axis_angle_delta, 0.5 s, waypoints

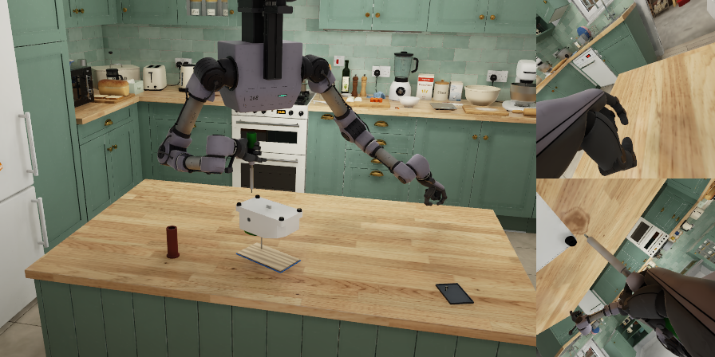R 215 -72 355, 34 93 -14, -91 28 -31, 0, tips 33 78 94, 27 111 121, 5 37 67, -11 32 64, -25 27 65. L 325 685 66, 0 0 -100, -2 -100 0, 10, tips 16 -29 108, 23 -65 110, 5 -43 74, -11 -40 66, -27 -38 60. Base. Camera 1794 -910 901, -83 44 -33, 47 89 1

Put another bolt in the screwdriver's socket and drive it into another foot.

right position: 0.6 0.3 0.0; rotation: -0.88 0.47 -0.12 0.3; thumb: 0.0 0.0 -0.1; index: 0.0 0.0 0.0; middle: 0.1 0.7 -0.8; ring: 0.0 1.0 -1.1; little: -0.1 1.1 -2.0
left position: 0.0 0.1 0.0; rotation: -0.89 -0.42 -0.18 0.8; gripper: 1.2; thumb: 0.0 0.0 0.0; middle: 0.0 0.0 0.0; ring: 0.0 0.0 0.0; little: 0.0 0.0 -0.2
base: 0.0 -0.1 0.0
